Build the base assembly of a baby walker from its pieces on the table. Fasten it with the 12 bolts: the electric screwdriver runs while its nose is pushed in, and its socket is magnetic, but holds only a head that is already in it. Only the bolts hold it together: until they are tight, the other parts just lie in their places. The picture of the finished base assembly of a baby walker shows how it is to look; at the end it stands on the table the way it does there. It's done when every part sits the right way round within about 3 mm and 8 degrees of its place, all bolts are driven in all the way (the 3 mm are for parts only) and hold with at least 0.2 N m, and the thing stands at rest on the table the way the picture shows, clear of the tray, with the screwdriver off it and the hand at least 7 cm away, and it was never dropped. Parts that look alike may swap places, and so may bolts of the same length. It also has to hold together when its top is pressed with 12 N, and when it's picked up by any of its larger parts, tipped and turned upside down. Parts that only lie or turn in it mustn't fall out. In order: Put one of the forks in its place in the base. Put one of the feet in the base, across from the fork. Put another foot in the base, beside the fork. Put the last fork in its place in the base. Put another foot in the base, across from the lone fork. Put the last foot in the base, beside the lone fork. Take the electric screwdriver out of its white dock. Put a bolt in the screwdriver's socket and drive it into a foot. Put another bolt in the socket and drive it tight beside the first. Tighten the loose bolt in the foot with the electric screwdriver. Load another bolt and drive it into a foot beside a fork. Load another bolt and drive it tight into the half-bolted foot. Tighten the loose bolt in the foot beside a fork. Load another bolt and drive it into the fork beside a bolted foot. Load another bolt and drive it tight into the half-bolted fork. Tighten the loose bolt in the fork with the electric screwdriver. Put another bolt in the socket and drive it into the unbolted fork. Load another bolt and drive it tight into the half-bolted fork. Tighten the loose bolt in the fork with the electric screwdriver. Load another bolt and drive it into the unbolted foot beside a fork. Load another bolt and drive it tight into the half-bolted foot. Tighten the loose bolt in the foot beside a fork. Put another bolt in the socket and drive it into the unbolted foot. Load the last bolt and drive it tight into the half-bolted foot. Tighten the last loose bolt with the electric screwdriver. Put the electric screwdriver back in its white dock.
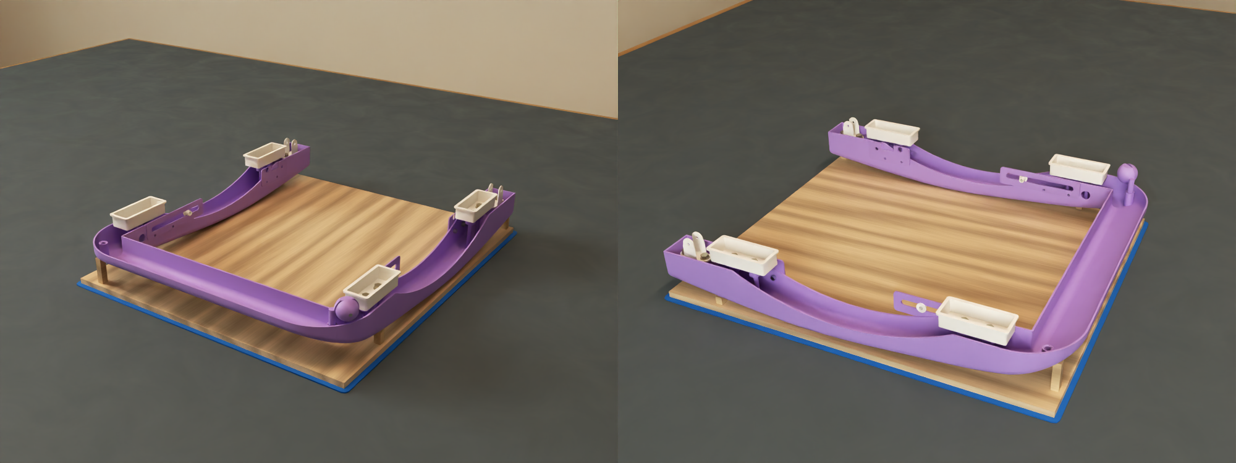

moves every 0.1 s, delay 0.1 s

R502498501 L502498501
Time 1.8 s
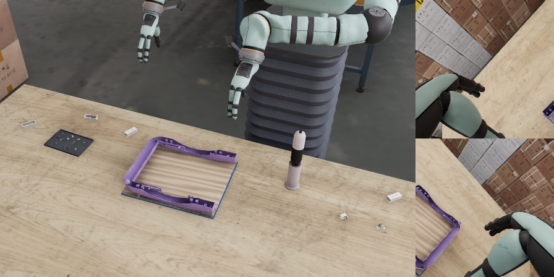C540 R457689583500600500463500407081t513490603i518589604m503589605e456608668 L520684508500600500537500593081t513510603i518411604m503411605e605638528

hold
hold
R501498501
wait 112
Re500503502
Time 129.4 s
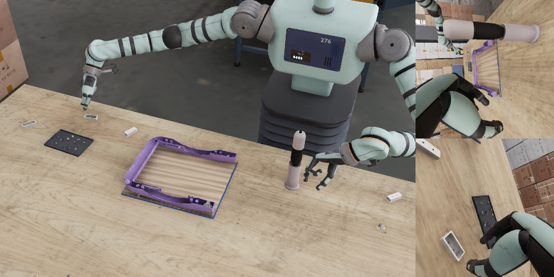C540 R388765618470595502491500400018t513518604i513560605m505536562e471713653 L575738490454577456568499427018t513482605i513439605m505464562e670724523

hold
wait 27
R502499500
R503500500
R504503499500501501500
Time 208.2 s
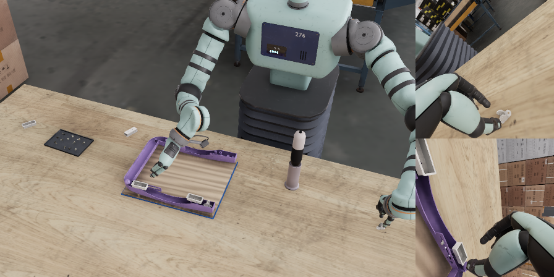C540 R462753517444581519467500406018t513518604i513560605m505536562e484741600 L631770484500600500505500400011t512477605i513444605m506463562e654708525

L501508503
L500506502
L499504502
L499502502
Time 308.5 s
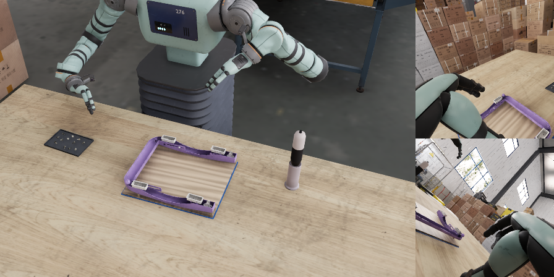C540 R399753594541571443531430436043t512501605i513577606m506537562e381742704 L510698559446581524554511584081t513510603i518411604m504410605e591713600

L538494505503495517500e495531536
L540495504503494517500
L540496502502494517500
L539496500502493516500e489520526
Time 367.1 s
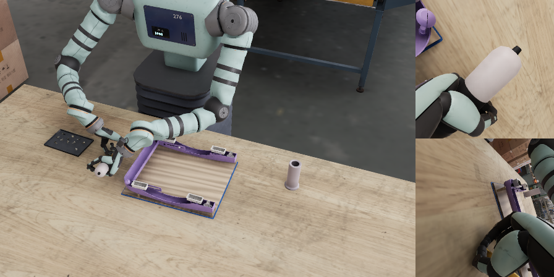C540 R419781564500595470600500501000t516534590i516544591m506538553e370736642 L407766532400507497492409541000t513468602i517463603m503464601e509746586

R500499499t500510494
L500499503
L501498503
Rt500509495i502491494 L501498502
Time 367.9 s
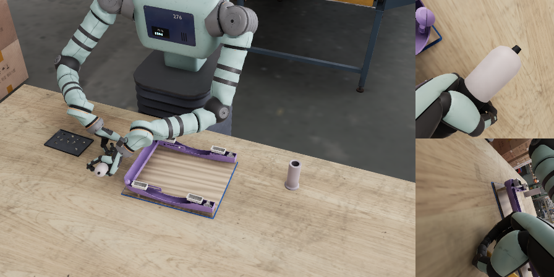C540 R419781564500595470600501501000t516535590i516543591m506538553e370736642 L407766532400508497492409541000t513468602i517463603m503464601e509746585

hold
Ri500498499m499500502
Rm499500502
hold
Rm500500501
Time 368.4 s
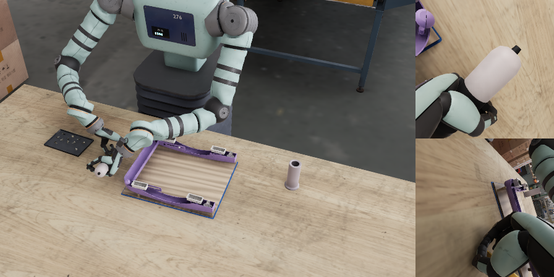C540 R419781564500595470600500501000t516534590i516543590m505537558e370736642 L407766531400507497492409541000t513468602i517463603m503464601e509746585

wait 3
Rt499500500i500499500
Rt500499500i500501500
Rt500498500i500502500
Rt500497500i500503500
Rt499496500i499503500
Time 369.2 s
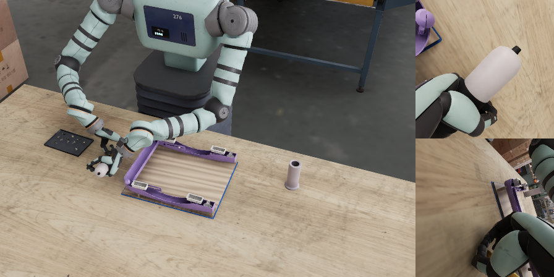C540 R419781564500595470600500501000t517533589i516544590m505537558e370736642 L407766531400507497492409541000t513468602i517463603m503464601e509746585

Rt499496500i499503500
Rt500496501i499503501
hold
Ri500502501 Lt508484494
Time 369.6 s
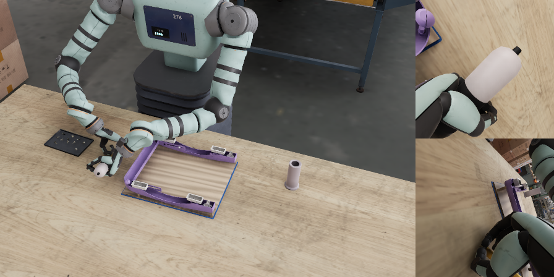C540 R419782564500595470600500501000t516530589i516547590m505537558e370736642 L407766531400507497492409541000t513468602i517463603m503464601e509746585

Ri500502501
hold
hold
R500498501
R500496502
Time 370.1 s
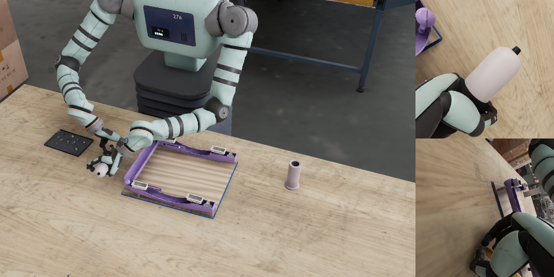C540 R419781564500595470600500501002t516529590i516549591m505537558e370736641 L407766532400507497492409540000t513468602i517463603m503464601e509746586

R501494503
R501492503t500502500i500499499
R501493503i499500500m500500501
R501495503t499501500i500501500m500500502
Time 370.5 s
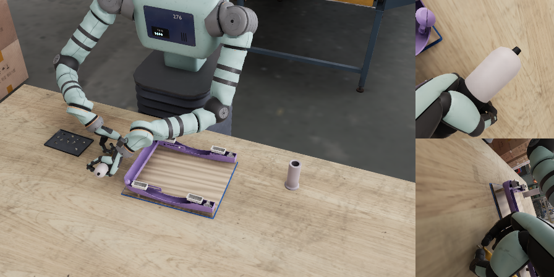C540 R419779564500595470600500501001t516529590i516549591m505537558e369735642 L407766532400507497492409540000t513468602i517463603m503464601e509746586

Ri500501501m500499503
R501498501i500501501m500500502
Rt499499501m500500502
hold
hold
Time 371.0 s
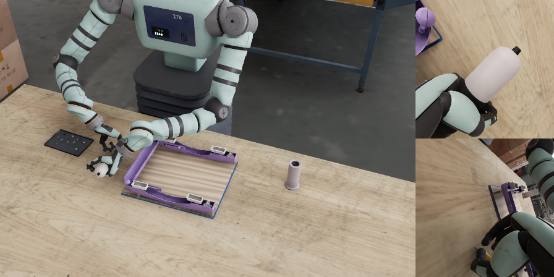C540 R419779565500595470600500501002t515529591i515550592m505536562e369735642 L407766532400507497492409540000t513468602i517463603m503464601e509746586

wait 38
R501498501
R500497502
R499495503 L500497500
R495491505501501500500 L501494498
R489487507502502500500 L503490497499500500500
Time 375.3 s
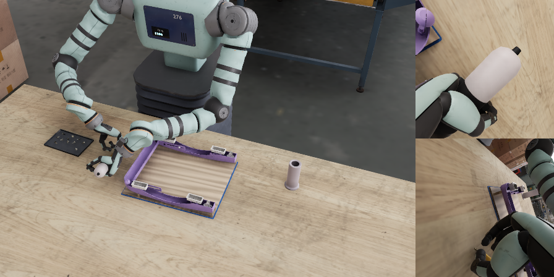C540 R418778566500595470600500500002t515529591i515550592m505536562e368735643 L407766531400507497492409540000t513468602i517463603m503464601e509746585

R483482508503504499500 L507483500496501500500
R478479509505505499500 L511476505494503501500
R477479510506506499500 L515470510492504502500
R480480509507506498500 L518465514489504502500
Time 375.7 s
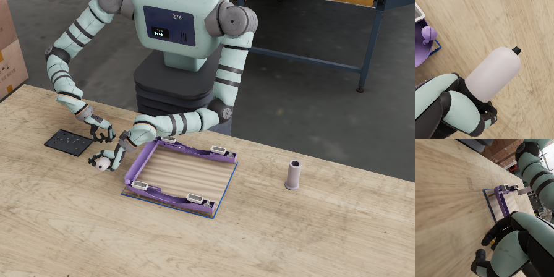C540 R410770569499597476600499494002t515529591i515550592m505536562e362730646 L410758532400506499494412547000t513468602i517463603m503464601e512747585

R488481506508507498500 L521463517487505503500
R497481502508508498500e495490495 L522463520486505504500e526504503
R508481497508508498500 L523467521486505504500
R518481494509508498500 L524471522486506504500
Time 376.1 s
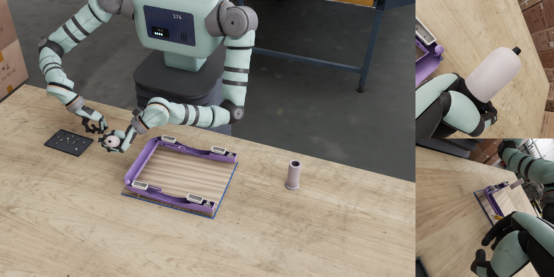C540 R406762571500599487598498482002t515529591i515550592m505536562e357723647 L419743540400501504502423563000t513468602i517463603m503464601e522749588

R524482492509509498500 L526474522485507504500
R526483491509509498500 L527476522484507504500
R527484490509509498500 L528478523484507504500
R528486489508508498500 L528479522484507504500
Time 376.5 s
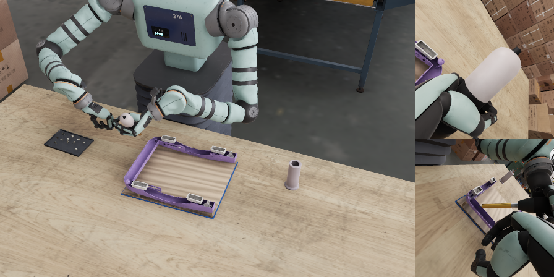C540 R416755568502600501595498469002t515529591i515550592m505536562e358720637 L431732549401498513512439579000t513468602i517463603m503464601e535751591

R530489488506507498500 L527480522484506504500
R533493487505506498500 L526481523484506504500
R535495487504505498500 L525484524483507504500e538490505
R535496488503504499500 L525489523484507504500
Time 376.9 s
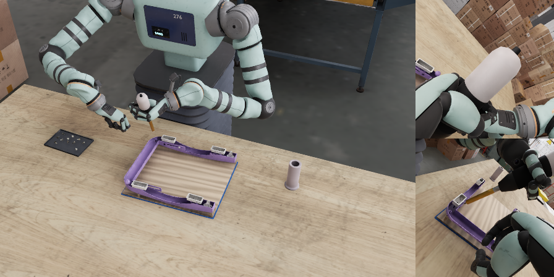C540 R432751561506599511591499458002t515529591i515550592m505536562e366718623 L444723560403496524524464590000t513468602i517463603m503464601e554748596

R535497488503504499500 L525496523484507504500
R535498488503503499500 L525502524484506504500
R535498488503503499500e527503479 L523507522486506504500
R534498488502504499500 L519510519488505503500
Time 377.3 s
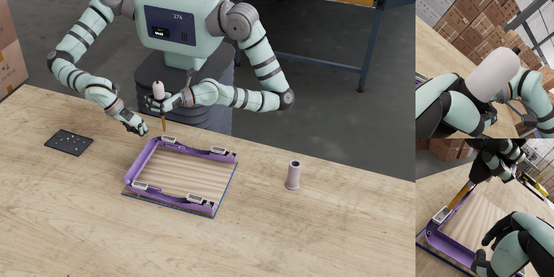C540 R445751556507598516589501455002t515529591i515550592m505536562e373717615 L453723569405497532532485594000t513468602i517463603m503464601e566744600

R531499488502504499500 L513510513491504502500
R526500491502503499500 L507509508495503501500
R518499494 L503507505
R511499497500501499500 L501504503499500500500
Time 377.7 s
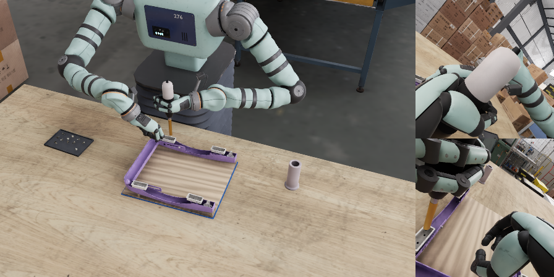C540 R459751551509598520587502450002t515529591i515550592m505536562e386717606 L458728574407498537537496593000t513468602i517463603m503464601e576738603

R505498499 L500502502
R502498501
hold
hold
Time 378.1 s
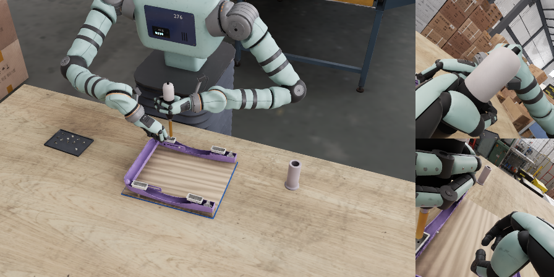C540 R461751551510597520586501450002t515529591i515550592m505536562e387717605 L459729574407497537537496593000t513468602i517463603m503464601e576738604

hold
hold
hold
Li497522485
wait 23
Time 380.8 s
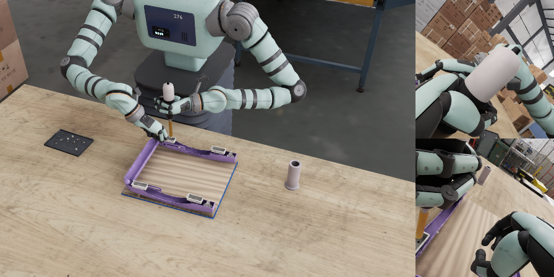C540 R461751550510597520586501450002t515529591i515550592m505536562e387717606 L459729574407497537537496593000t513468602i517463603m503464601e576738604

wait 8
Lt507484494
hold
hold
hold
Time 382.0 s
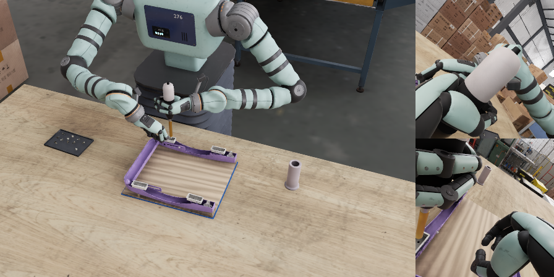C540 R461751550510597520586501450002t515529591i515550592m505536562e387717606 L459729574407497537537496593000t513468602i517463603m503464601e576738604

hold
L500499501
L500500500
L500501501
L499502501
L499502501
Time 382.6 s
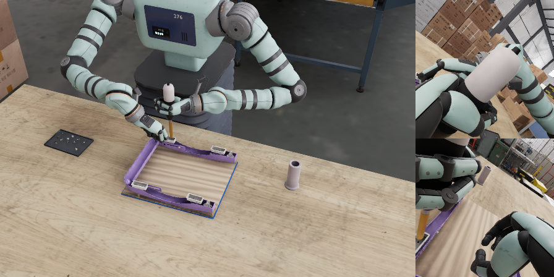C540 R461751550510597520586501450002t515529591i515550592m505536562e387717606 L459730574407497537537496593000t513468602i517463603m503464601e577738604

L500502501
L500501501
L499500501
hold
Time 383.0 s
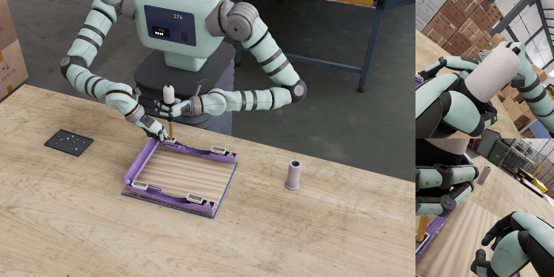C540 R461751550510597520586501450002t515529591i515550592m505536562e387717606 L459732574407497537537496593000t513468602i517463603m503464601e577738604

hold
hold
hold
Li497523484
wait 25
L500499502
L500501503
L499502503
hold
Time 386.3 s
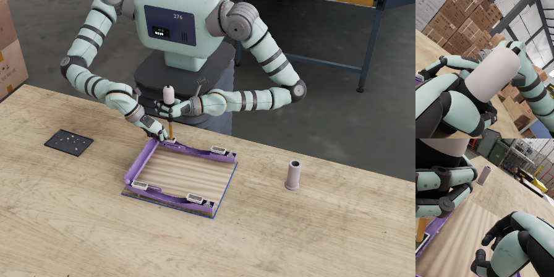C540 R461751550510597520586501450002t515529591i515550592m505536562e387717606 L459732574407497537537496593000t513468602i517463603m503464601e577738604

hold
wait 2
L500500501
hold
hold
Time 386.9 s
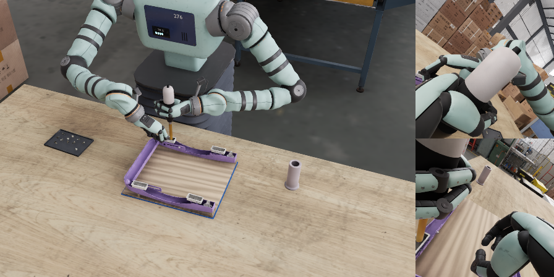C540 R461751551510597520586501450002t515529591i515550592m505536562e387717606 L459733574407498537537496593000t513468602i517463603m503464601e576738604

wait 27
L500499501
hold
L500498501
L500497501
L500497501
hold
L499497502
L499497502
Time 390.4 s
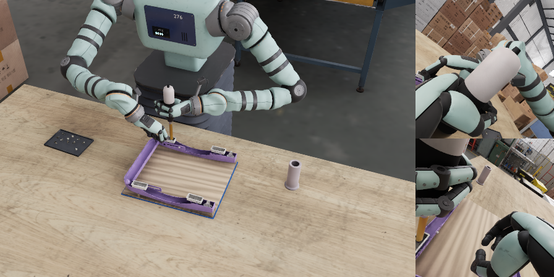C540 R461751550510597520586501450002t515529591i515550592m505536562e387717606 L459732574407498537537496593000t513468602i517463603m503464601e577738604

hold
L500498501
hold
hold
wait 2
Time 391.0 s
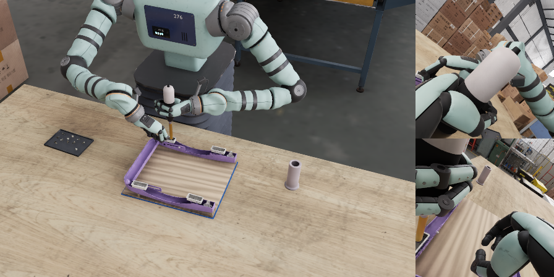C540 R461751550510597520586501450002t515529591i515550592m505536562e387717606 L459732574407497537537496593000t513468602i517463603m503464601e577738604

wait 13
Lt508484493
hold
hold
Lt508484494
hold
hold
hold
hold
hold
L499499501
L498501500
L499502500
hold
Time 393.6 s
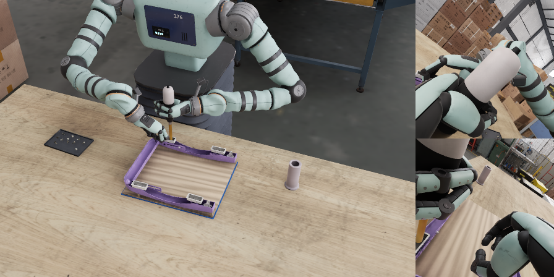C540 R461751551510597520586501450002t515529591i515550592m505536562e387717606 L458733574407497537537496593000t513469602i517464603m503464601e576738604

L500498502
hold
L500498502
L500499502
hold
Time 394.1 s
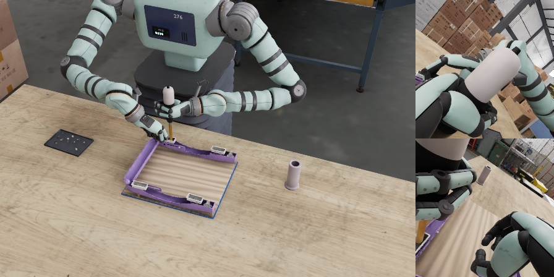C540 R461751551510597520586501450002t515529591i515550592m505536562e387717606 L459733574407497537537496593000t513469602i517464603m503464601e576738604

L500498502
hold
hold
hold
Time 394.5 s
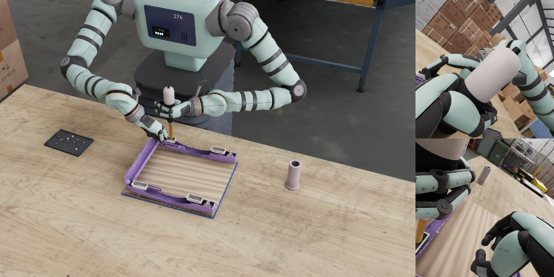C540 R461751550510597520586501450002t515529591i515550592m505536562e387717606 L459733574407497537537496593000t513469602i517464603m503464601e577738604

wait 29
L498500501
L497502500
L497502500
L499501500i497522485
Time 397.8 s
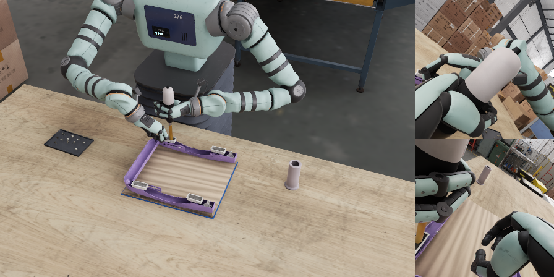C540 R461751551510597520586501450002t515529591i515550592m505536562e387717606 L458733574407498537537496593000t513469602i517464603m503464601e576738604

hold
L501499501
L502499502
hold
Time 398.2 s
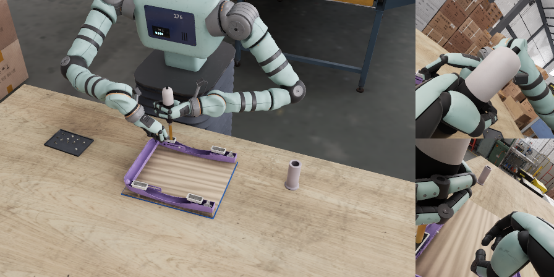C540 R461751551510597520586501450002t515529591i515550592m505536562e387717606 L458734574407498537537496593000t513469602i517463603m503464601e576738603

hold
hold
hold
hold
Lt507483494
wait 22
L500499501
L500498501
hold
L500497502
hold
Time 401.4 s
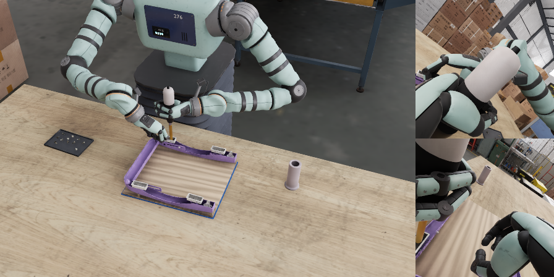C540 R461751550510597520586501450002t515529591i515550592m505536562e387717606 L459733574407498537537496593000t513469602i517463603m503464601e576738604

hold
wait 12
Lt506483493
Lt506483494
hold
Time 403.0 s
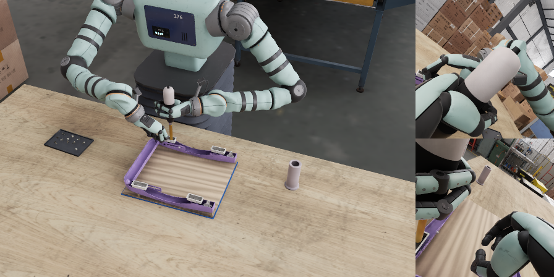C540 R461751550510597520586501450002t515529591i515550592m505536562e387717606 L459733574407497537537496593000t513469602i517463603m503464601e577738604

Lt507484494
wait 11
L499498501
hold
L499498501
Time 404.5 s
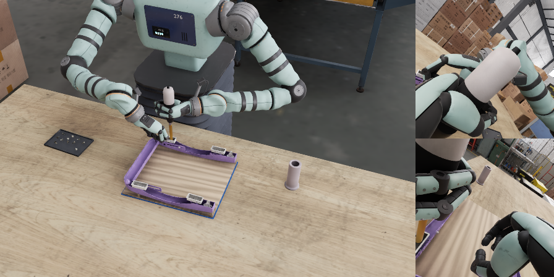C540 R461751551510597520586501450002t515529591i515550592m505536562e387717606 L459733574407497537537496593000t513468602i517463603m503464601e576738604

hold
hold
hold
hold
hold
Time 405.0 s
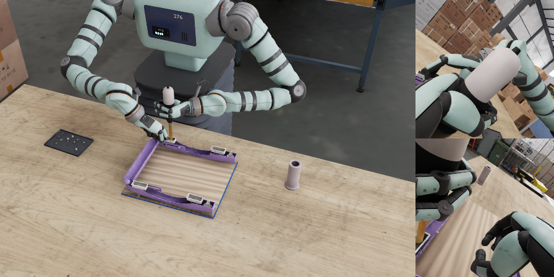C540 R461751550510597520586501450002t515529591i515550592m505536562e387717606 L458733574407497537537496593000t513468602i517463603m503464601e576738604

hold
hold
hold
hold
hold
hold
hold
hold
hold
hold
hold
hold
Li497523484
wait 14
L498500503
L497502504
L498501504
hold
L500500500
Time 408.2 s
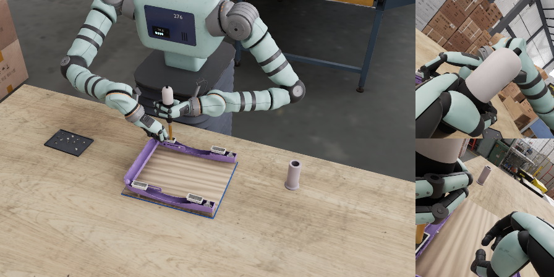C540 R461751551510597520586501450002t515529591i515550592m505536562e387717606 L458734575407498537537496593000t513468602i517463603m503464601e576739605

L501499498
hold
L500499500
L500499501
